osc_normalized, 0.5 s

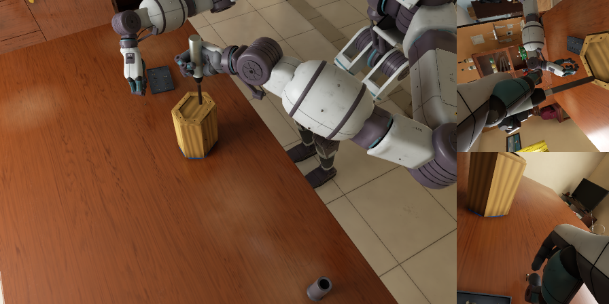R 825 -255 54, -4 11 -99, 48 87 8, 0, tips 24 44 133, 27 73 135, 9 54 93. L 791 78 399, 89 -23 -39, 27 96 3, 0, tips 83 -118 97, 31 -51 97, 8 -43 81. Base. Camera 962 710 1008, -26 -49 -83, -89 46 1

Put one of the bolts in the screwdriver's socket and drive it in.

[0.004, 0.034, 0.006, -0.107, -0.087, 0.548, 1.00, 0.000, 0.000, 0.000, 0.000, 0.000, 0.000, 0.000, 0.000, 0.000, 0.000, 0.000, 0.000, 0.000, 0.000, 0.000, 1.00, 0.000, 0.000, 0.000, 0.000, 0.000, 0.000, 0.000, 0.000, 0.000, 0.000, 0.000, 0.000]
